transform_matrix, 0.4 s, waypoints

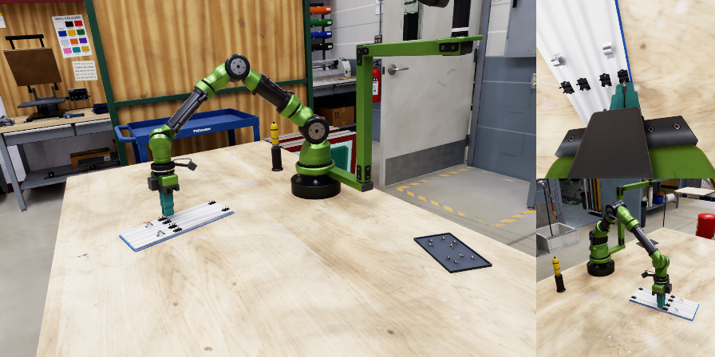R 493 -63 30, 7 1 -100, 23 -97 1, 6. Camera 621 1013 473, -38 -86 -33, -90 43 -8
matrix: 0.971 0.230 0.072 0.493 0.230 -0.973 0.010 -0.063 0.073 0.007 -0.997 0.030; gripper: 0.006

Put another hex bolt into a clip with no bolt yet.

matrix: 0.972 0.225 0.072 0.493 0.225 -0.974 0.010 -0.063 0.073 0.006 -0.997 0.026; gripper: 0.000
